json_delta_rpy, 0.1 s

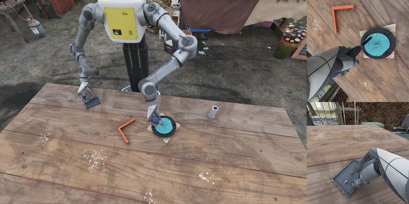R 531 -223 22, 25 45 -85, 85 -53 -3, 3, tips 17 37 122, 19 65 124, 7 47 80, -11 43 72. L 738 394 171, 25 82 -52, -31 57 76, 0, tips 25 -80 122, 25 -84 102, 6 -54 85, -13 -44 81. Base. Camera 1152 409 870, -62 -12 -78, -16 99 -2

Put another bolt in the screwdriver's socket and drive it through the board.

{"right": {"position": {"x": 1.1, "y": -1.2, "z": 0.1}, "rotation": {"roll": -0.2, "pitch": 0.0, "yaw": 3.4}}}
